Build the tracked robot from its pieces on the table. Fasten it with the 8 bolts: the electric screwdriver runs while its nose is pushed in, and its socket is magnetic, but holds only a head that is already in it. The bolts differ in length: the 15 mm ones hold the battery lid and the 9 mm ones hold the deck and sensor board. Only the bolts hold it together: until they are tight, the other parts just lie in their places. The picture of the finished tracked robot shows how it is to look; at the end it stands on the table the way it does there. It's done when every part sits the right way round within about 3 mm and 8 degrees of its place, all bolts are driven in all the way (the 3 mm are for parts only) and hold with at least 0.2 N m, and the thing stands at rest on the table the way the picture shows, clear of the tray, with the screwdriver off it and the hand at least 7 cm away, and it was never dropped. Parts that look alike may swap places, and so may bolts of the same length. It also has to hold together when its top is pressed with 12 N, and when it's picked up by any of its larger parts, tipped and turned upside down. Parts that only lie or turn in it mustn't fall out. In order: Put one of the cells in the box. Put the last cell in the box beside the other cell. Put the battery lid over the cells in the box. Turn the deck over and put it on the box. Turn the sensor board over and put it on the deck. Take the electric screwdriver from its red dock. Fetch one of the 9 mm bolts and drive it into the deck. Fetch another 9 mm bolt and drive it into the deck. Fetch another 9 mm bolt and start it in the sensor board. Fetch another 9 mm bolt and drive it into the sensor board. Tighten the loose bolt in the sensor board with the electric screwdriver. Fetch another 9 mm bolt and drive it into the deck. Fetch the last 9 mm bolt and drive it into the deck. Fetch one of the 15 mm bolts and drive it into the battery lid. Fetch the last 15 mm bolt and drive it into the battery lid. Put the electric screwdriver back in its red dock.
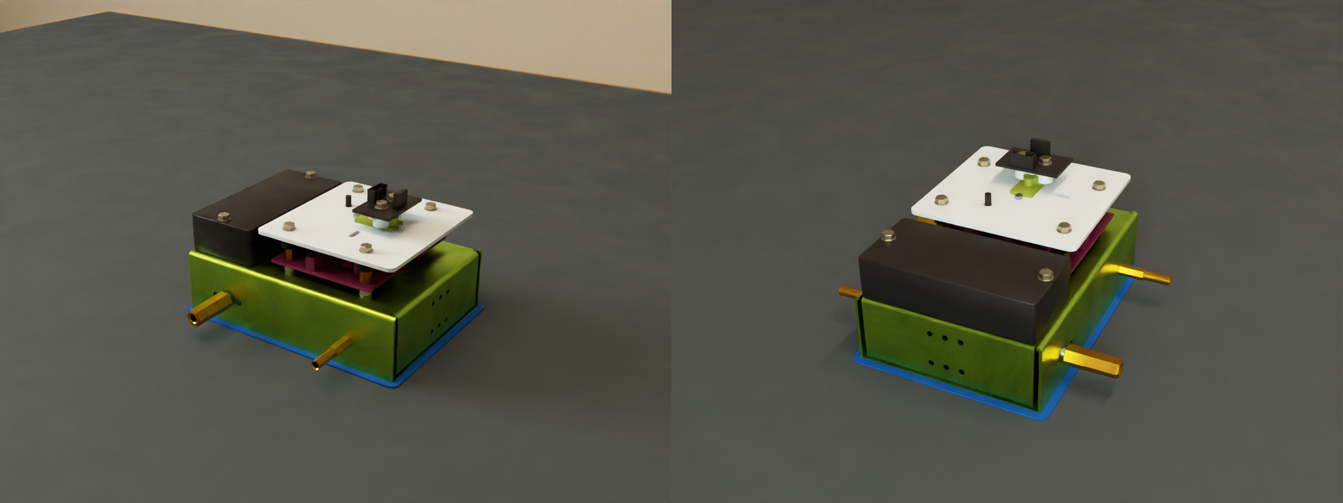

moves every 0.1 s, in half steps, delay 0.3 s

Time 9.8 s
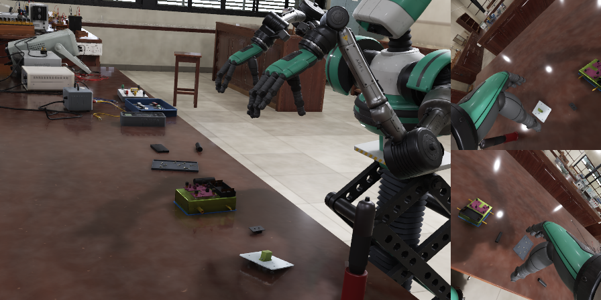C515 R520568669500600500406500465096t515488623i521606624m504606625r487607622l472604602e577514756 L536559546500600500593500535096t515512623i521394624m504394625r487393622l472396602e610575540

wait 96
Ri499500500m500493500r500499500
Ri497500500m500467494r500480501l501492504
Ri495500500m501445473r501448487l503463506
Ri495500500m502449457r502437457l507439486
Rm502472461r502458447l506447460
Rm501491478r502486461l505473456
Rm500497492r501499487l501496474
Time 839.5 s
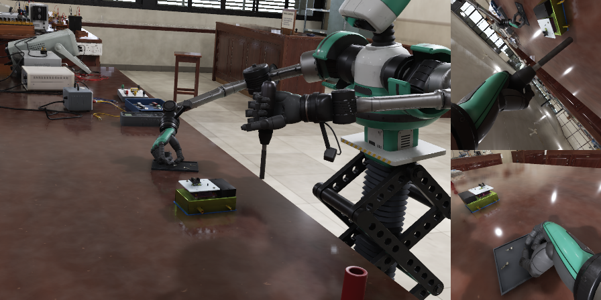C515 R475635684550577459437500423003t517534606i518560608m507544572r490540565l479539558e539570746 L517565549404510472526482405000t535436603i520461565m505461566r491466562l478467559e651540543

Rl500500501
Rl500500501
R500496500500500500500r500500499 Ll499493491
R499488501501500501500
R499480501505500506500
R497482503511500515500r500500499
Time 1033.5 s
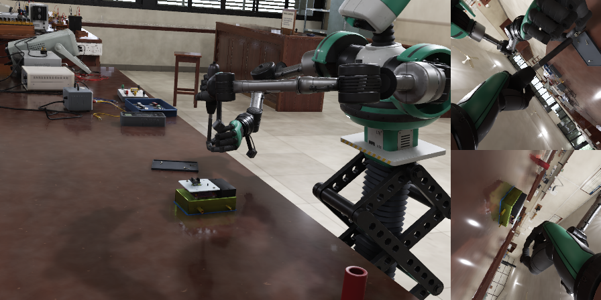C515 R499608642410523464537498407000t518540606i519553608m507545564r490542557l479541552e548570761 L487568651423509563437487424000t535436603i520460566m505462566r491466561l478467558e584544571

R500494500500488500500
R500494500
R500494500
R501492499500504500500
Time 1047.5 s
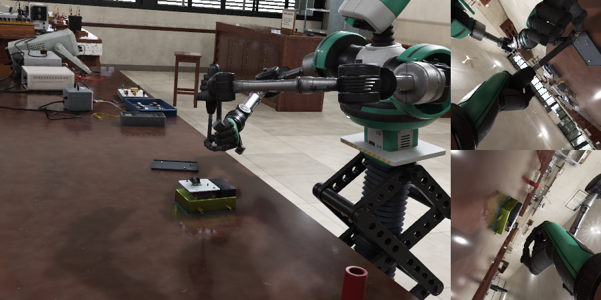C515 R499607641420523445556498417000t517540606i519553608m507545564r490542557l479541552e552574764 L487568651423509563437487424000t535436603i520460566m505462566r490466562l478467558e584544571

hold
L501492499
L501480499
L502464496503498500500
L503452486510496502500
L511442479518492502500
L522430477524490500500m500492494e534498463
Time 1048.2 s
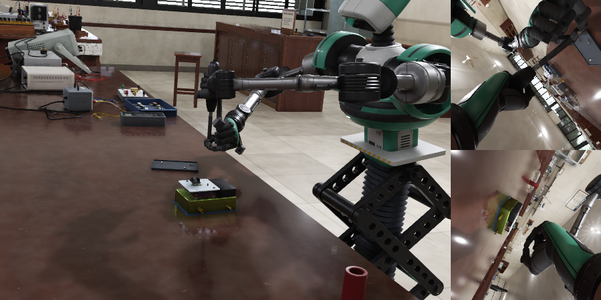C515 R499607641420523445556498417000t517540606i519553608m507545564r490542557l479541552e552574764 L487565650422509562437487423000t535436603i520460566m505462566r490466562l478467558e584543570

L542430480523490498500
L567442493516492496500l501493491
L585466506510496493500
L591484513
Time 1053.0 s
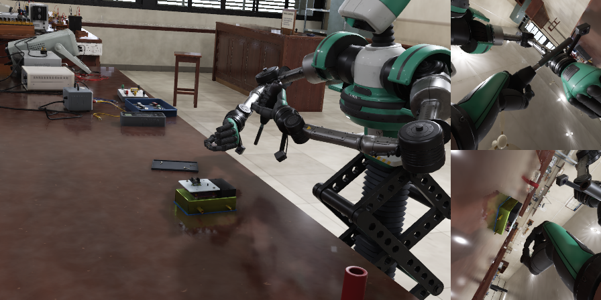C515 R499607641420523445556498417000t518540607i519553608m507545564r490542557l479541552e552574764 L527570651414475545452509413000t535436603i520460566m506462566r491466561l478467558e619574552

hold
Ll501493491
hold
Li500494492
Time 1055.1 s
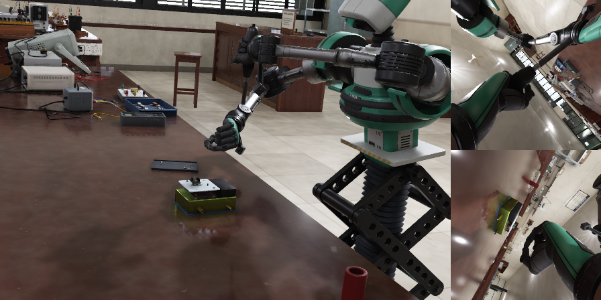C515 R499607641420523445556498417000t518540607i519553608m507545564r490542557l479541552e552574764 L509539654421503562439486422000t535436603i520460566m506462566r491466561l478467558e601530556

L448574488499498496500
L464584487502500490500
L475582488502500487500
L485572490502500487500
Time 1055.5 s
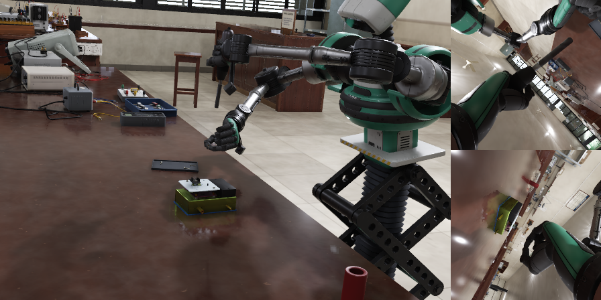C515 R499608641420523445556498417000t518540607i519553608m507545564r490542557l479541552e552574764 L492546654422504562439480424000t535436603i520460566m506462566r491466561l478467558e589531567

L490554493
L495538494500500497500i501494493
L500530497
L501518499e498504504
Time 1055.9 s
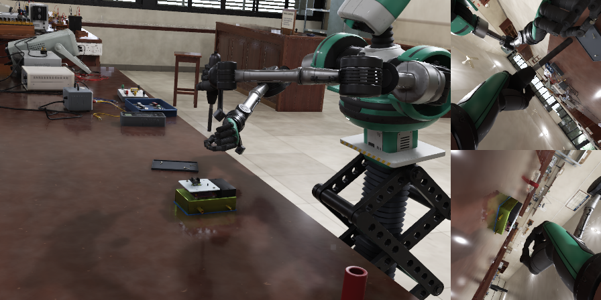C515 R499607641420523445556498417000t518540607i519553608m507545564r490542557l479541552e551574764 L487564651422509562437486424000t535436603i520460566m506462566r491466561l478467559e584542570

L503506500
L503498500499500499500
hold
hold
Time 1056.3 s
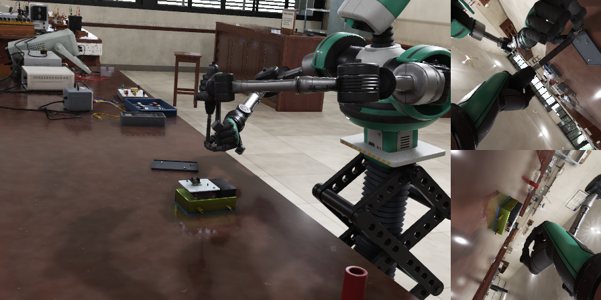C515 R499607641420523445556498417000t518540607i519553608m507545564r490542557l479541552e552574764 L486568651422509562437486424000t535436603i520460566m506462566r491466561l478467559e584544571

Lm499492494
hold
Li500494492
hold
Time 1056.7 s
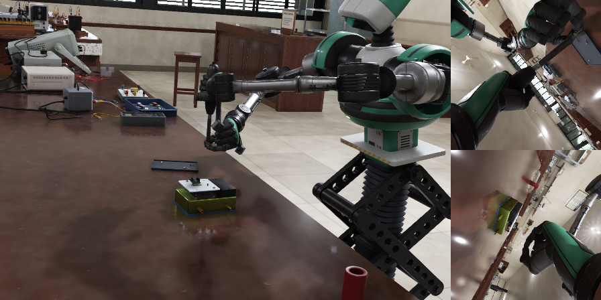C515 R499607641420524445556498417000t518540607i519553608m507545564r490542557l479541552e552574764 L487569651422509562437486424000t535436603i520460566m506462566r491466561l478467559e584544571

hold
hold
hold
Rt499504498
Lm500493493
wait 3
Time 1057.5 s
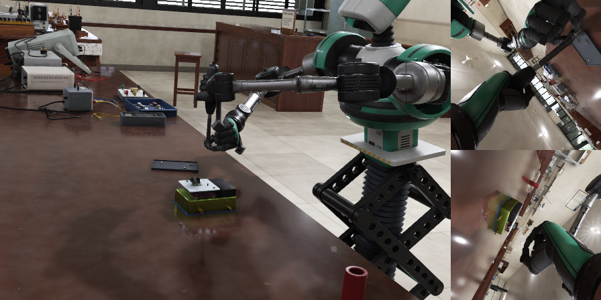C515 R499607641420523445556498417000t518540607i519553608m507545564r490542557l479541552e552574764 L487569651422509562437486424000t535436603i520460566m505462566r491466561l478467559e584544571

R501498501
hold
hold
hold
hold
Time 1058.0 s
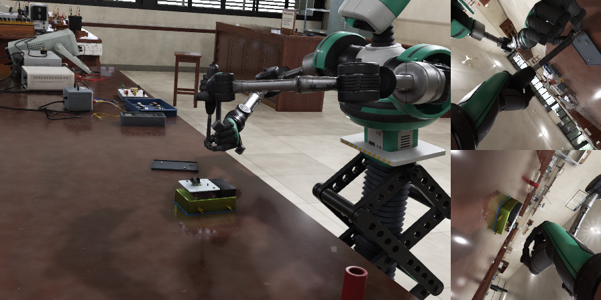C515 R499607641420523445556498417000t517540607i519553608m507545564r490542557l479541552e552574764 L487569651422509562437486424000t535436603i520461566m505462566r491466561l478467558e584544571

Ll501493490
hold
Li501494492
hold
Lr499492494l499491490
hold
hold
hold
Lm500492493r499493493
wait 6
Li500494493
hold
hold
hold
hold
hold
R501498499500494500500
R500498500500484500500e530552494
R497500503500478500500
R494502505500476500500
R497500503499474501500 Lm500492494
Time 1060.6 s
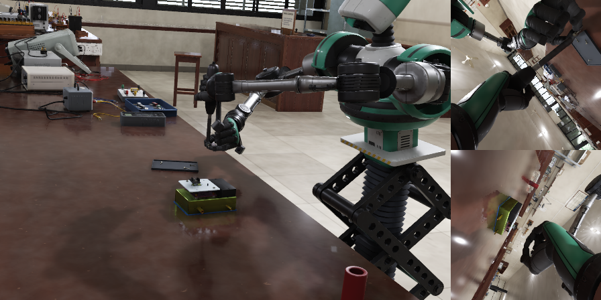C515 R499607641421523444557498418000t517540607i519553608m507545564r490542557l479541552e553575764 L487569651422509562437486424000t535436603i520460566m506462566r490466562l478467558e584544571

R499500501499476501500 Ll500491489
R499498501500484500500t501504497
hold
Rt501504498
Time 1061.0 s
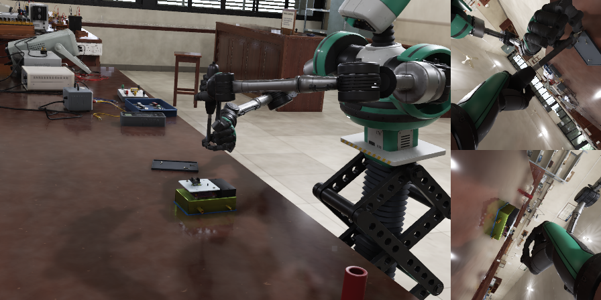C515 R499607641433523429572498431000t517540607i519553608m507545564r490542557l479541552e558586761 L487569651422509562437486424000t535436603i520460566m506462566r490466562l478467558e584544571

hold
hold
hold
Lm500493493
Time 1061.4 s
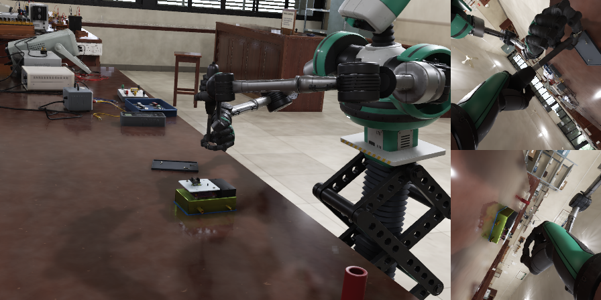C515 R499607641437523426576498435000t517540606i519553608m507545564r490542557l479541552e558586760 L487569651422509562437486424000t535436603i520460566m506462566r490466562l478467558e584544571

hold
hold
hold
Ll500491490
Li501494492
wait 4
Lm499492493
Lr500493493
hold
Ll499491490
Li500494492
hold
hold
Lr499493493
hold
hold
hold
Ll500491490
hold
hold
Lm500492494
hold
hold
hold
Li500494493
hold
hold
hold
Lm500493493r499493493
hold
hold
R501496499500498500500
R500494500500496500500
R500492500
R500490500 Li501494492
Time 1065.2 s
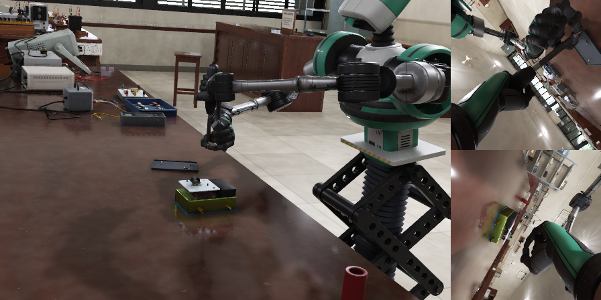C515 R499607641437523426576498435000t517540606i519553608m507545564r490542557l479541552e558586760 L487569651422509562437486424000t535436603i520460566m506462566r491466561l478467558e584544571

R500492500500504500500
R500494500500512500500
R503494500500516500500
R503494500500512500500
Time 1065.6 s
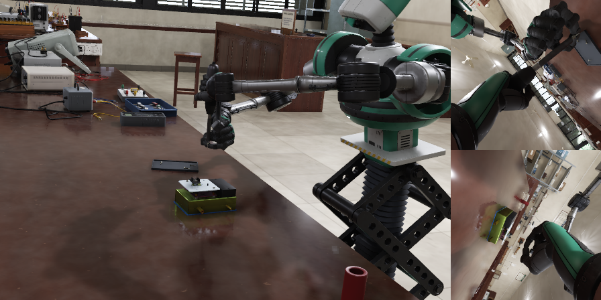C515 R499606641438523425577498436000t517540606i519553608m507545564r490542557l479541552e557586760 L487569651422509562437486424000t535436603i520460566m506462566r491466561l478467558e584544571

R503494500
R501498501500498500500
R500498500500490500500
R500498500500484500500 Ll499491490
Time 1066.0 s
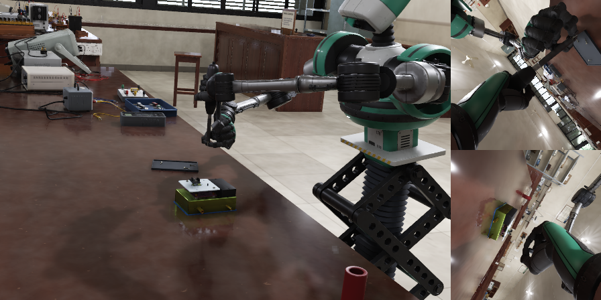C515 R499605641431523431570498429000t517540606i519553608m507545564r490542557l479541552e557584762 L487568651422509562437486424000t535436603i520461566m506462566r491466561l478467558e584544571

R499498501500482500500
R499498501500480500500
R499498501500482500500
R501496499500484500500
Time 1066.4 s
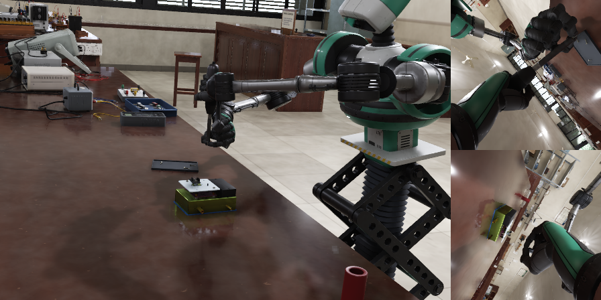C515 R499605641436524427575498434000t518540606i519553608m507545564r490542557l479541552e557585761 L487568651422509562437486424000t535436603i520461566m506462566r491466561l478467558e584544571

R501496499500492500500 Ll500491490
R500498500500504500500
R501498499500514500500
R501498499501518501500
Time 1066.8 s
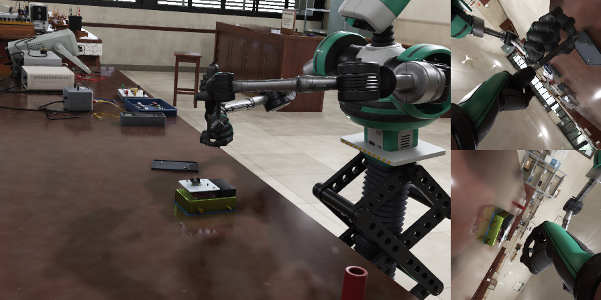C515 R499604641447523419583498445000t518540607i519553608m507545564r490542557l479541552e555586757 L487568651422509562437486424000t535436603i520461566m506462566r491466561l478467558e584543571

R503498500500516500500
R503498500499512501500
R501500501
R501502501500498500500 Li500494493
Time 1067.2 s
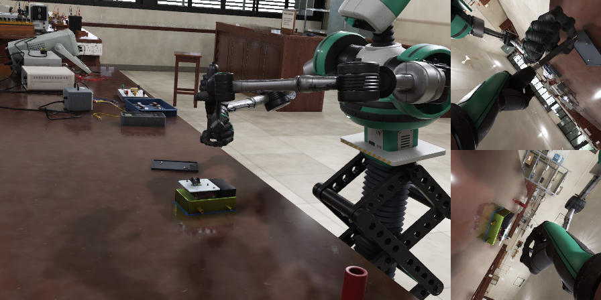C515 R499604641440524423579498438000t518540607i519553608m507545564r490542557l479541552e556585759 L487569651422509562437486424000t535436603i520461566m506462566r491466561l478467558e584544571

R501506501
R501508501500496500500
R501510501
R500510500
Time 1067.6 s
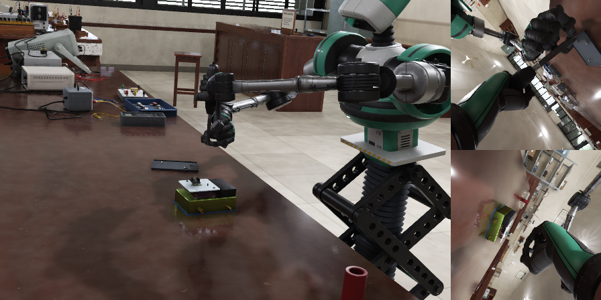C515 R499604641437523426576498435000t518540607i519553608m507545564r490542557l479541552e557585760 L487569651423509563437486424000t535436603i520461566m506462566r491466561l478467558e584544571

R501508499
R501506499i501496498
R501504501
hold
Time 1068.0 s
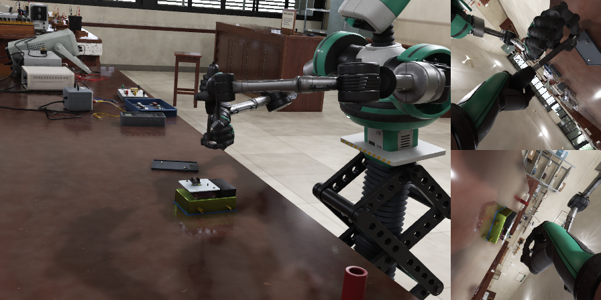C515 R499607641438523425577498436000t518541606i519552608m507545564r490542557l479541552e557587759 L487568651422509562437486424000t535436603i520460566m506462566r491466561l478467558e584544571

Rt500504498 L501498501
hold
Lm499492494
hold
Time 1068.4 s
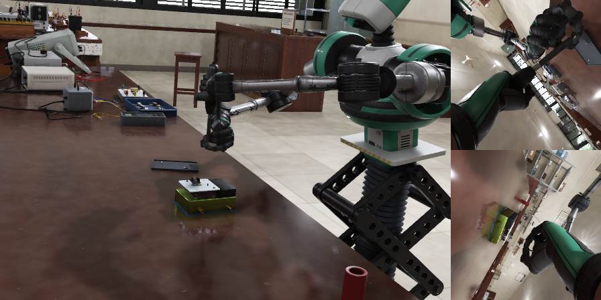C515 R499608641438523425577498436000t518541606i519552608m507545564r490542557l479541552e558587759 L487569651422509562437486424000t535436603i520460566m506462566r491466561l478467558e584544571

hold
hold
Ll500492490
hold
hold
hold
Lm500493493
hold
hold
hold
hold
hold
Li501494492
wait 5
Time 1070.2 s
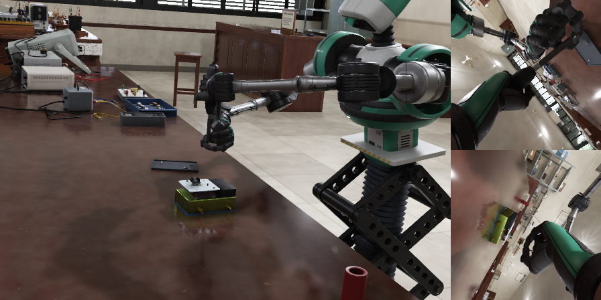C515 R499608641438523425577498436000t518541606i519552608m507545564r490542557l479541552e558587759 L487569651422509562437486424000t535436603i520461566m505462566r490466561l478467558e584544571

Li500494492m500492494
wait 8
Lm500493493
hold
hold
hold
hold
hold
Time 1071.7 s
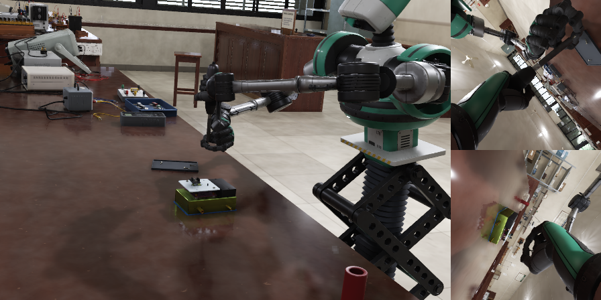C515 R499608641438523425577498436000t518541606i519552608m507545564r490542557l479541552e558587759 L487569651422509562437486424000t535436603i520461566m506462566r490466561l478467558e584544571

hold
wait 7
R504498504t500503498r499500500 L501490501
R515498516t500500499i500500499m500499504r500499502l500500502 L501476501l500493491
R522498526499504499500t500497500i499504500m500499507r500498507l500499504 L503468492499496499500
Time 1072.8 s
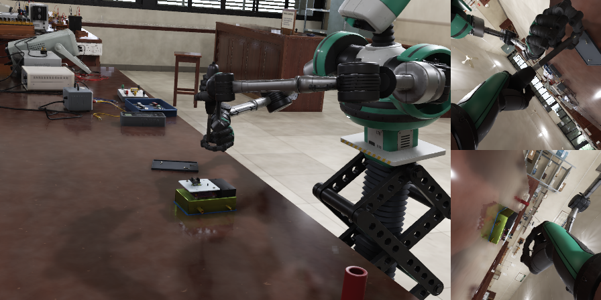C515 R499608641438523425577498436000t518541606i519552608m507545564r490542557l479541552e558587759 L487569651422509562437486424000t535436603i520461566m506462566r490466561l478467558e584544571

R521500535497508494500t500491501i498510500m499499509r500499505l501497505 L503474470499486499500
R513504534495514488500m500500503l500498505 L499486446499476499500i500494493
R499506528491520484500m500500502r500500502l500499503 L497502426499470499500
R486508521489526480500t500501500i500499500m500500502r500500502 L495510415499466499500
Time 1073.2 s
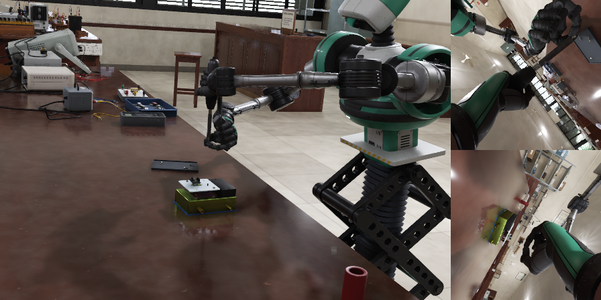C515 R502607645437523426576497435000t518540606i519554608m507543570r490540561l478540555e560586763 L487564650421509561439486422000t535436603i520461566m506462566r490466561l478467559e584542570

R482508519488528478500r500500502l501500501 L493514413500464497500
R482508519488528478500r500500502 L496512416500464497500
R482508519489526480500 L496512419499462499500m499492494
R484506518488528481500 L496512419499462499500
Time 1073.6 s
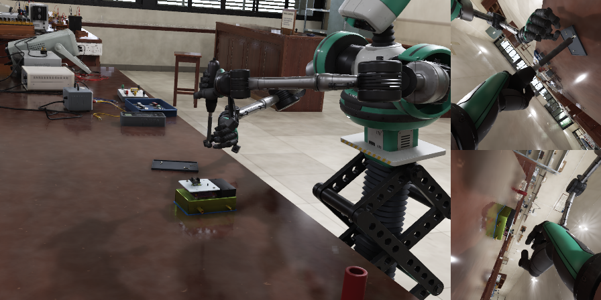C515 R500609651429528435563483424003t518534607i518561608m506543574r490540564l478539559e565585768 L485565633409510541458486410000t535436603i520460566m506462566r490466561l478467559e593541561

R484506518487528480500 L493512419500464500500
R484506518488528478500 L492512418500464500500i501494492
R482506519489528480500t500499500 L490510416499462499500
R482506519489528480500 L490510416499462499500
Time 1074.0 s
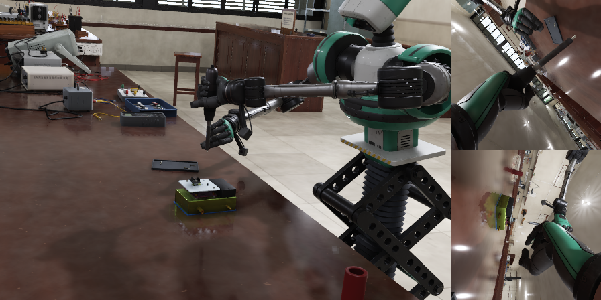C515 R496611656422534447543468416001t518535607i518560608m506543574r490540566l479539559e570588769 L484568614402510515484486402000t535436603i520460566m505462566r490466561l478467559e602542554

R481506520488528478500 L492510420499464499500
R479506519489526480500 L493514430500468497500
R479506519489526480500 L496520446500476497500
R479504519489528480500 L500528467500484500500m500493493
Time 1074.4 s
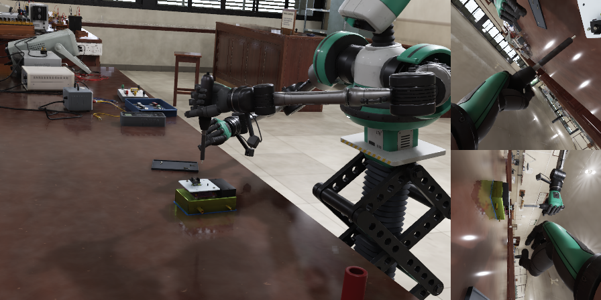C515 R492613660419543460520456413002t518535607i518560608m506543574r490540566l479539559e573590769 L481571595401510488510486402000t535436603i520461566m505462566r490466561l478467559e608545550

R481504518489528480500 L501534483500492500500
R481502518487528480500 L500538494
R481504518487528480500 L500534500l501492490
R482506519489528480500 L501526504
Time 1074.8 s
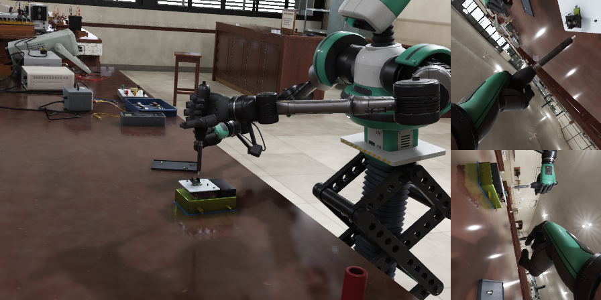C515 R488615665420553472495447415002t518534607i518559608m506543574r490540566l479539559e574591769 L481576585404510473526486404000t535436603i520461566m505462566r490466561l478467559e611549549

R479506519489528480500
R479504519489528480500e489502491 L501500501
R479504519489526480500
R478502520489526480500
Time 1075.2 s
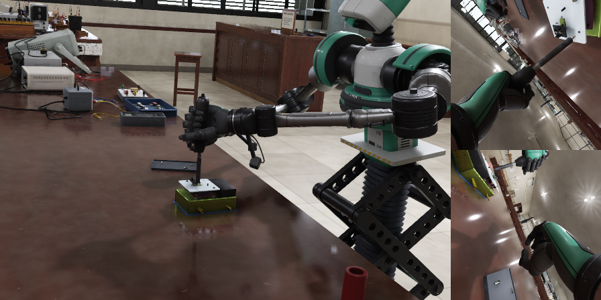C515 R484617669424563483470443424002t518534607i518559608m506543574r490540566l479539559e574593767 L481583584404511473526486404000t535436603i520461566m505462566r490466561l478467559e611555550

R478504520488528478500 Ll500493490
R478504520488528478500 L500498500501500499500
R478504520489528480500
R478504520489528480500 L501498501
